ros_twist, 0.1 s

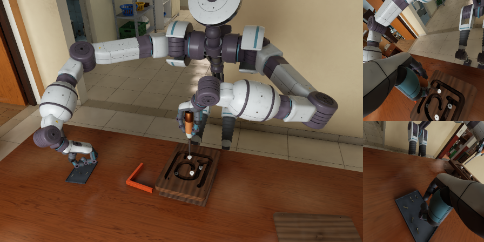R 680 -484 31, 0 0 -100, -62 78 0, 1, tips 24 43 134, 27 74 135, 9 54 92. L 570 -9 248, 9 -1 -100, 57 82 4, 24, tips 21 -33 153, 34 -77 154, 8 -78 154. Base. Camera 1540 242 971, -79 -23 -56, -27 96 -2

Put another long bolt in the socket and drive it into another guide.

right_twist: {linear: {x: 0.000, y: 0.000, z: 0.000}, angular: {x: 0.00, y: 0.00, z: 0.00}}
right_gripper: {position: 0.001}
right_thumb: {thumb_x: 0.000, thumb_y: 0.000, thumb_z: 0.000}
right_index: {index_x: 0.000, index_y: 0.000, index_z: 0.000}
right_middle: {middle_x: 0.000, middle_y: 0.000, middle_z: 0.000}
left_twist: {linear: {x: 0.007, y: 0.009, z: -0.003}, angular: {x: 0.00, y: 0.00, z: 0.00}}
left_gripper: {position: 0.010}
left_thumb: {thumb_x: 0.000, thumb_y: 0.000, thumb_z: 0.000}
left_index: {index_x: 0.000, index_y: 0.000, index_z: 0.000}
left_middle: {middle_x: 0.000, middle_y: 0.000, middle_z: 0.000}
cmd_vel: {linear: {x: 0.000, y: 0.000}, angular: {z: 0.00}}
